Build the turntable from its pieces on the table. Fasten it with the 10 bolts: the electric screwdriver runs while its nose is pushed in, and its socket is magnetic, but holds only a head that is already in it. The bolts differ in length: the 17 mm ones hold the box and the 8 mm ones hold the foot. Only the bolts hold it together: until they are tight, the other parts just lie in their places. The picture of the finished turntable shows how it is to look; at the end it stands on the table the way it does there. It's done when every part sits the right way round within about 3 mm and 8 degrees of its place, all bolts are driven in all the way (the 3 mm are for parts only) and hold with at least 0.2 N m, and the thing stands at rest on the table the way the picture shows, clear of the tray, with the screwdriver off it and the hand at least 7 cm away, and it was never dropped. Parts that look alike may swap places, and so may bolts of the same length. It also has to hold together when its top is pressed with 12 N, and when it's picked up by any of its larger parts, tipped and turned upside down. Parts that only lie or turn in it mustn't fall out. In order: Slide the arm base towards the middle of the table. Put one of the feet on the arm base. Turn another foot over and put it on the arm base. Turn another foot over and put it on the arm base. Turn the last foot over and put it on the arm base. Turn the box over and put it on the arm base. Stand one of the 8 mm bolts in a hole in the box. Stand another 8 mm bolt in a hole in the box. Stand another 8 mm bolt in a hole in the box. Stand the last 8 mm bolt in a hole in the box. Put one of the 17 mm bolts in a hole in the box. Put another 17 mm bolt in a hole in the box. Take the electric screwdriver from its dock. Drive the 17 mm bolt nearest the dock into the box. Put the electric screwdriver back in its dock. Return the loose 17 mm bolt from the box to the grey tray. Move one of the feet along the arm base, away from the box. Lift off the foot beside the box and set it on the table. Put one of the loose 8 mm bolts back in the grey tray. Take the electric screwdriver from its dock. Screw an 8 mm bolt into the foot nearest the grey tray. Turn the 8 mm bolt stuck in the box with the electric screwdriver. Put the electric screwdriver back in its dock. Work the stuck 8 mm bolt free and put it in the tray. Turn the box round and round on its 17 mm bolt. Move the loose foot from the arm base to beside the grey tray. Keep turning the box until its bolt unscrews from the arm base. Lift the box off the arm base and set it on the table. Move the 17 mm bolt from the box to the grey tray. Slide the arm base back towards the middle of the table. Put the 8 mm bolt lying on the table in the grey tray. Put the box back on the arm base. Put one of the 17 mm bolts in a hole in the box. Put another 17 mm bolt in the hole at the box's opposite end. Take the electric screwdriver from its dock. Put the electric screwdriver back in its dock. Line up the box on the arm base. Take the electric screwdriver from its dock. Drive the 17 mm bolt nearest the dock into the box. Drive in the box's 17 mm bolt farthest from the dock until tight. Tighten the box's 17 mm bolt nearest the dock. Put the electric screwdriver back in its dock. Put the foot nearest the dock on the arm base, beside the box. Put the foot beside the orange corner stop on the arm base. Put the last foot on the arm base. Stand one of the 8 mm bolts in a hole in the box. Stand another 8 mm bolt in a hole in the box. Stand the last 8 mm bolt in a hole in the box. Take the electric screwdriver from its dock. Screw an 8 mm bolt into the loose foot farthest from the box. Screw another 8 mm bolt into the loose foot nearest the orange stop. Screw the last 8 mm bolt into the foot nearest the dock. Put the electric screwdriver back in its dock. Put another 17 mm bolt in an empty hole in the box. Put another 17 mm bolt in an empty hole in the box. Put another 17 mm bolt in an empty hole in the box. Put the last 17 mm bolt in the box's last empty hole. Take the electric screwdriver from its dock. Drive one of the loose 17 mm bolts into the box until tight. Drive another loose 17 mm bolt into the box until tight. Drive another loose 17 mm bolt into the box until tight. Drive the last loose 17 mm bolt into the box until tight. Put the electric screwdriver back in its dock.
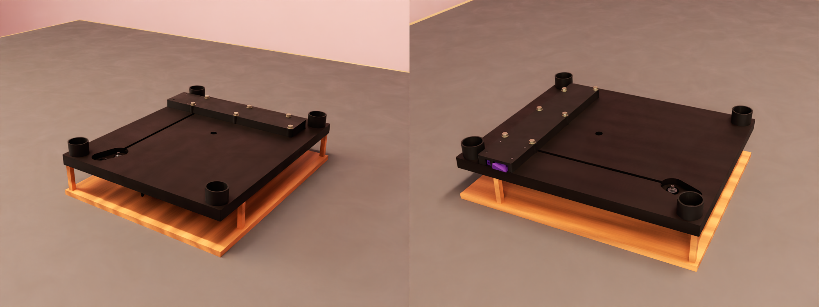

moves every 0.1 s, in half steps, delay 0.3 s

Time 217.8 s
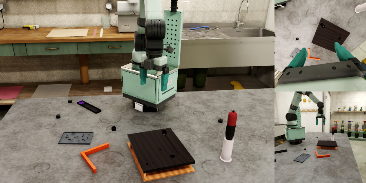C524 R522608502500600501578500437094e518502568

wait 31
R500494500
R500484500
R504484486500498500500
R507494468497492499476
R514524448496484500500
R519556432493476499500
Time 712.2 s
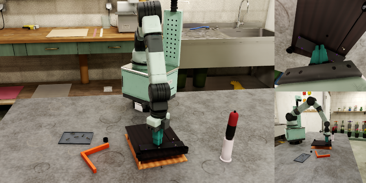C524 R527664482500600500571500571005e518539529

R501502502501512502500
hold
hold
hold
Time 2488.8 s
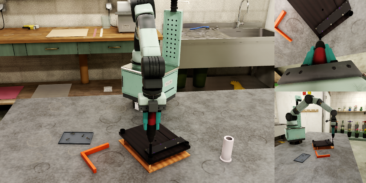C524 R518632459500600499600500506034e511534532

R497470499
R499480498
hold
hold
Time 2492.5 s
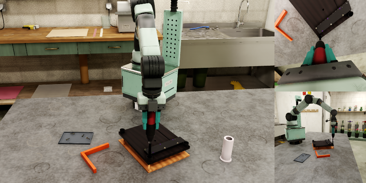C524 R518631459499600499600501508034e511534532

hold
R503506501
hold
hold
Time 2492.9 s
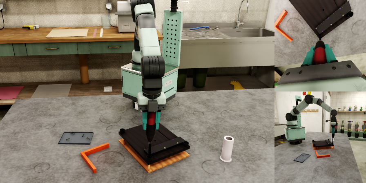C524 R518631459499600499600501508034e511534532

hold
hold
R502506499
hold
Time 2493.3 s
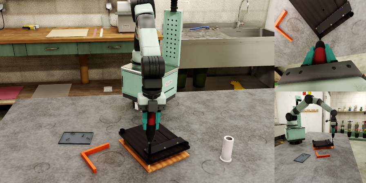C524 R518631459499600499600501508034e511534532

hold
hold
hold
hold
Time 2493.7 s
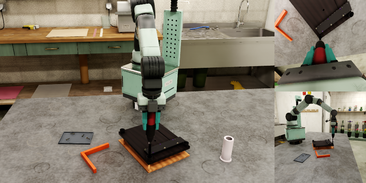C524 R518631459499600499600501508034e511534531

hold
hold
hold
hold
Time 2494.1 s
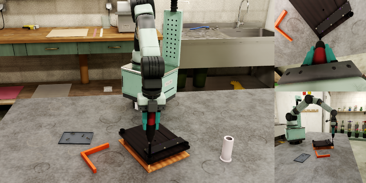C524 R518631459499600499600501508034e511534531

hold
hold
hold
R503504501499498498500
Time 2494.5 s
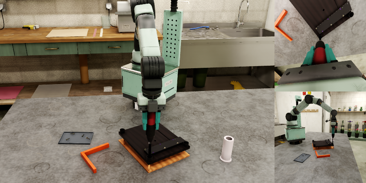C524 R518631459499600499600501509034e511534531

R502506499499496498500
R500498500499496498500
R500476500
R500460500
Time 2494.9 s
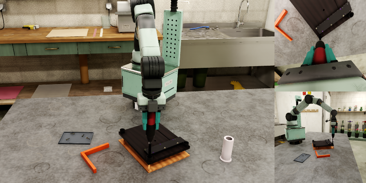C524 R518631459499600499599501510034e511534531

R500464500
R500486500
hold
hold
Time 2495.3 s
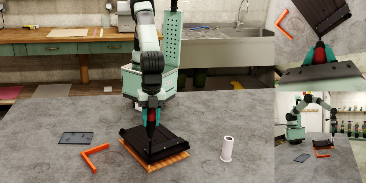C524 R518626459500600499599500511034e510532533

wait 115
R501486502
R504468503500502500500
R513466507500504500500
R526488513500506500500
R528516517
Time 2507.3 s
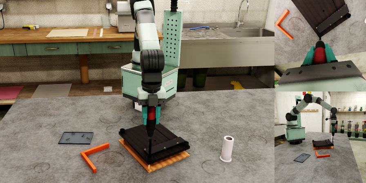C524 R518624459500600499599500511034e510530534

R518538511500504500500
R505544504502504499500
R501536502
R500520500
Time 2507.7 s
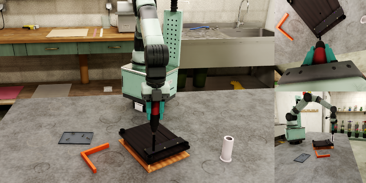C524 R522625462500600499600500507034e513529535

hold
R500500500
hold
hold
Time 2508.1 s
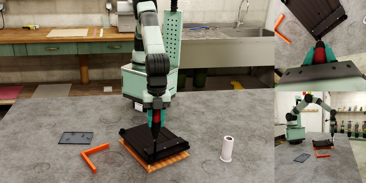C524 R523631462500600500600500506034e513532533

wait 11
R500500500
R500502500
R500504500
hold
hold
hold
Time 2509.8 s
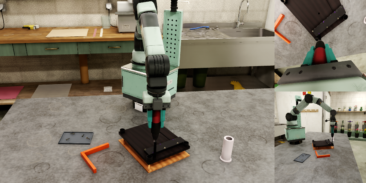C524 R523631462500600500600500506034e513532533

hold
hold
hold
hold
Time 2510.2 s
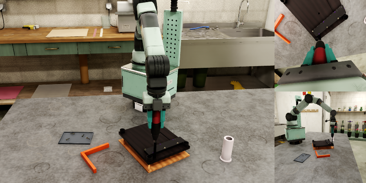C524 R523631462500600500600500506034e513532533

hold
hold
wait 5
R500500500
hold
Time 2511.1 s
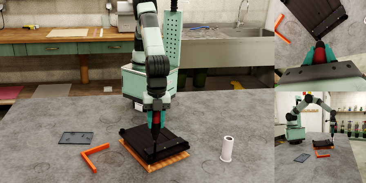C524 R523631462500600500600500506034e513532533

R500502500
hold
hold
hold
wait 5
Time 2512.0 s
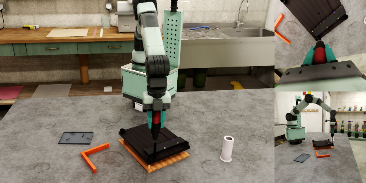C524 R523631462500600500600500506034e513532533

hold
hold
hold
hold
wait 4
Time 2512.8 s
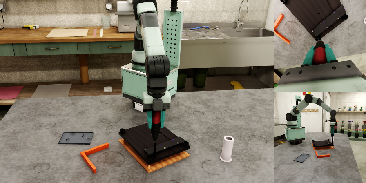C524 R523631462500600500600500506034e513532533

hold
hold
hold
hold
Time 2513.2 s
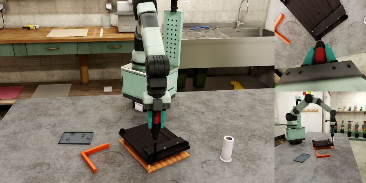C524 R523631462501600500600499506034e513532533

hold
hold
hold
hold
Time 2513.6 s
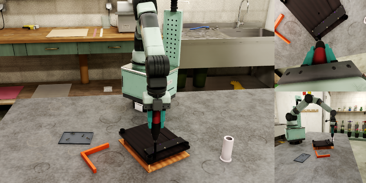C524 R523631462501600500600499506034e513532533

hold
hold
hold
hold
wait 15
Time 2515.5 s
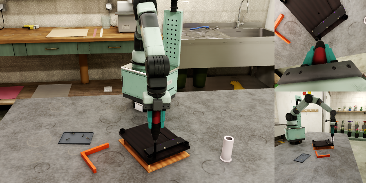C524 R523631462501600500600499506034e513532533

hold
hold
hold
hold
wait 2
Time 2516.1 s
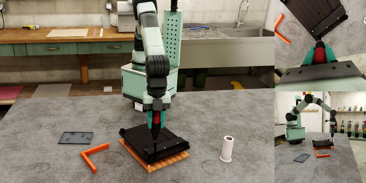C524 R523631462501600500600499506034e513532533

hold
hold
hold
hold
hold
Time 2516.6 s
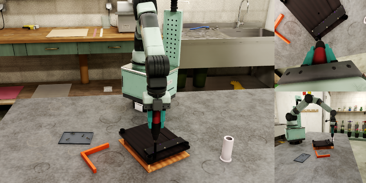C524 R523631462501600500600499506034e513532533

hold
hold
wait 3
R500500500
R500496500
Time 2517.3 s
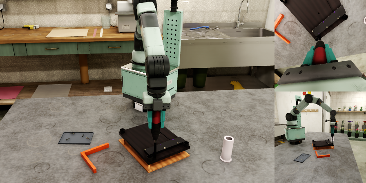C524 R523631462501600500600499506034e513532533

R500490500
R500482500
R499476498
R489474492
R479476487
R473486485
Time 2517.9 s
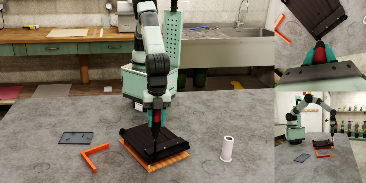C524 R523629462500600500600500506034e513531534

R478498489
R487502493
hold
hold
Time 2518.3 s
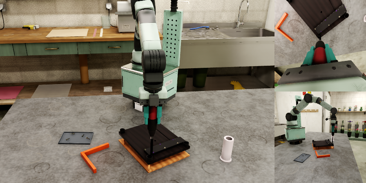C524 R518626459501600500600499506034e511532533

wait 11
R500502500
R502508499499500503500
R502512499
R502510499
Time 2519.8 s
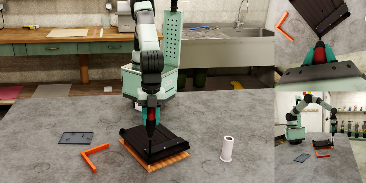C524 R518627459501600499600500506034e510532533

R500508500
hold
R500502500
hold
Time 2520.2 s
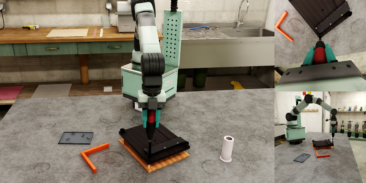C524 R518629459499600499600501506034e511533532

hold
hold
hold
hold
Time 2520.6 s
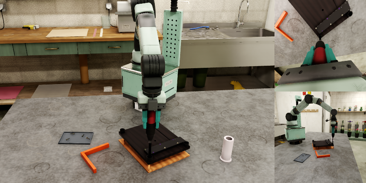C524 R518630459499600499600501506034e511533532

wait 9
R500500500
R500502500
R500504500
R500504500
hold
hold
hold
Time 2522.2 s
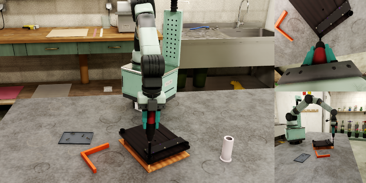C524 R518629459499600499600501507034e511534532

hold
hold
hold
hold
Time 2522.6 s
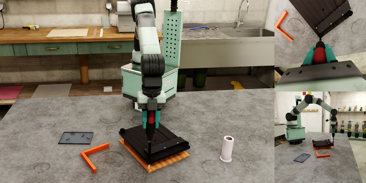C524 R518630459499600499600501506034e511534532

hold
hold
hold
hold
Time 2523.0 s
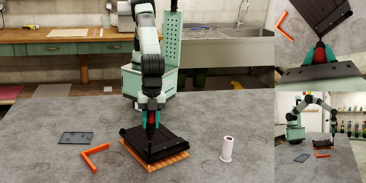C524 R518630459499600499600501506034e511534532

hold
hold
hold
hold
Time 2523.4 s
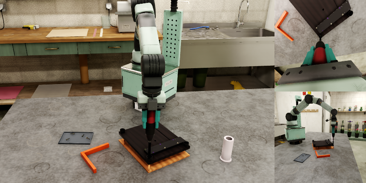C524 R518630459499600499600501506034e511534532

hold
hold
hold
hold
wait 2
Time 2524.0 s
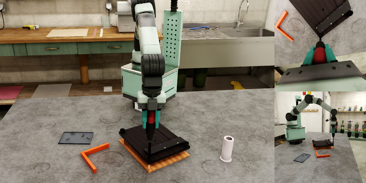C524 R518630459499600499600501506034e511534532

hold
hold
hold
hold
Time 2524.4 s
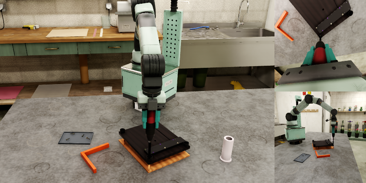C524 R518630459499600499600501506034e511534532

hold
hold
hold
hold
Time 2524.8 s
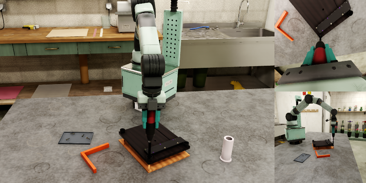C524 R518630459499600499600501506034e511534532

hold
hold
hold
hold
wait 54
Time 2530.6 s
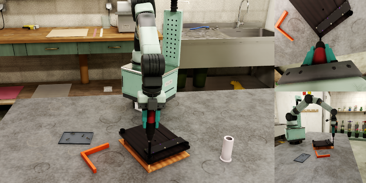C524 R518629459499600499600501506034e511533532

hold
hold
hold
hold
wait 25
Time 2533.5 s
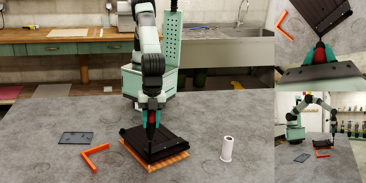C524 R518629459499600498600501506034e511533532

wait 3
R500510504
R500504504
R499498503
R501494502
R501496502
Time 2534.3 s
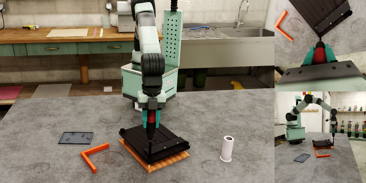C524 R518629459499600498600501506034e511533532

hold
hold
hold
hold
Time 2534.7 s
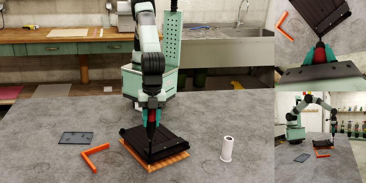C524 R518628459499600499600501506034e511533532

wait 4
R500496500
R500494500
R500492500
R500492500
R500494500
R500496500
hold
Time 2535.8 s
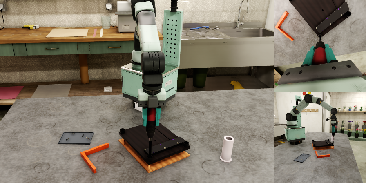C524 R518627459499600499600501506034e511532533

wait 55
R500494500
R500488500
R509482500
R531480503
R558482504
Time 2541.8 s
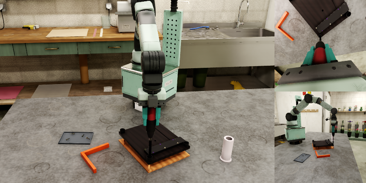C524 R518626459499600499600501506034e511532533

R581490505499500498500
R590498505
R576502505
R552502503
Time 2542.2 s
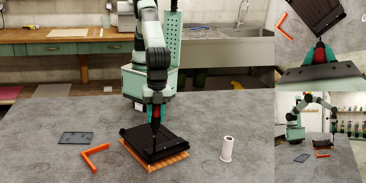C524 R526623460499600499600501506034e516530534

R526500501
hold
hold
R500496500
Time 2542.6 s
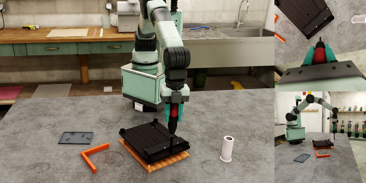C524 R540624461500600499600500506034e522531534

hold
hold
hold
hold
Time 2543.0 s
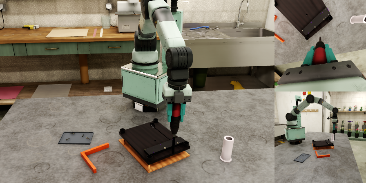C524 R540624461500600499600500506034e522531534

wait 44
R500496500
R500488500
R496484509502500499500
R486484528
R477496549503500501500
R473508561504500500500
R475522558505500502500
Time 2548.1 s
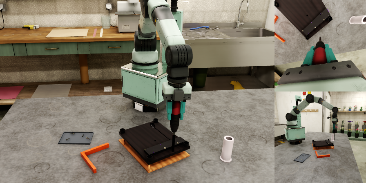C524 R539622463500600500600500506034e521529536

R480528539504500500500
R490524519503500501500
R495512507
hold
